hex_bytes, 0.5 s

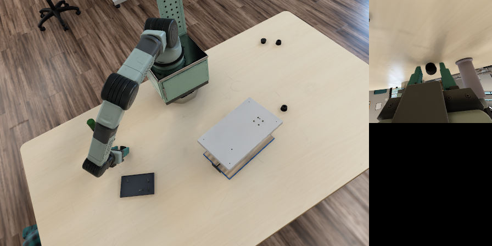R -435 1059 579, 12 74 67, -98 0 18, 46. Camera 1084, -11 83 55, 99 13 0

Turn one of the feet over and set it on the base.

82B7FD80B7F85F27FE828
